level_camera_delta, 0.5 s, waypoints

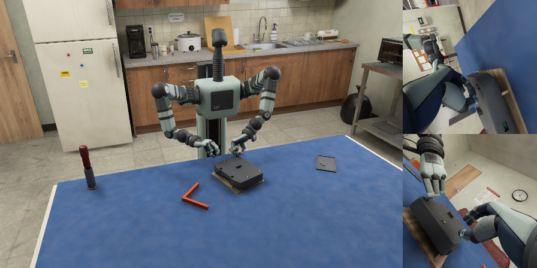R 48 752 1282, 57 72 -40, 59 -69 -41, 18, tips 13 24 105, 20 55 105, 5 54 106, -8 34 56. L 164 783 1321, -6 63 -77, 100 0 -8, 0, tips 15 -33 90, 16 -45 91, 6 -37 58, -9 -34 51. Base. Camera 1615, -1 44 90, 100 3 0

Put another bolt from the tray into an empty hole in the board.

R500500500500500500499t500500500i500500500m500501500r500500500 L500504500499500500500t501498499i500501499m500500499r500500500 B500500500
